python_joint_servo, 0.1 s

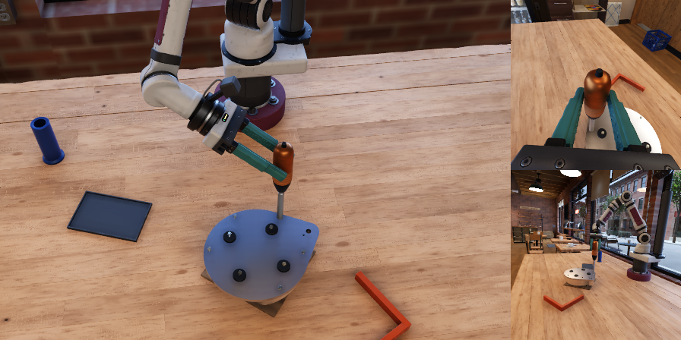R joints 32 23 121 43 83 13, 373 14 222, 38 79 -49, 90 -43 0, 35. Camera 985 -111 954, -64 8 -77, 12 99 0
arm.servo_j([0.562, 0.409, 2.120, 0.755, 1.444, 0.234])
arm.gripper.move(0.035)

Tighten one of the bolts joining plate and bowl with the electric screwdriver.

arm.servo_j([0.561, 0.415, 2.122, 0.759, 1.438, 0.228])
arm.gripper.move(0.025)
